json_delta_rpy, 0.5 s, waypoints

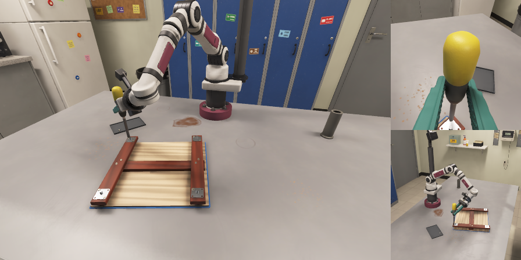R 368 -281 160, -44 -76 -48, -87 50 1, 29. Camera 867 158 434, -81 -26 -52, -29 96 -2

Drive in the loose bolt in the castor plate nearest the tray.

{"arm": {"position": {"x": 0.4, "y": -0.4, "z": -4.9}, "rotation": {"roll": 0.0, "pitch": -0.2, "yaw": 0.0}, "grip": 0.00}}
